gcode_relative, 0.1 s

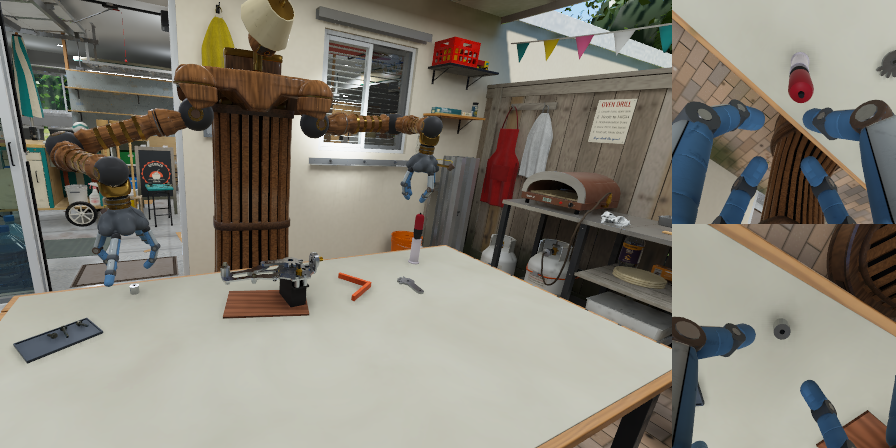R 463 -433 103, -3 9 -100, 19 98 8, 74, tips 0 -53 179, 146 0 158, 0 40 179, -146 0 158. L 385 611 295, -14 0 -99, 99 8 -14, 61, tips 0 40 179, 41 0 179, 0 -40 179, -41 0 179. Base. Camera 1549 -221 540, -89 36 -27, 36 93 7

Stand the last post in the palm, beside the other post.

T1 G91 G1 X-2.8 Y-4.4 Z-9.4 A-1.2 B-0.6 C0.9 S56.5
T1 M100 (thumb) 0.0 4.3 0.0
T2 G91 G1 X0.0 Y0.0 Z0.0 A0.0 B0.0 C0.0 S60.5
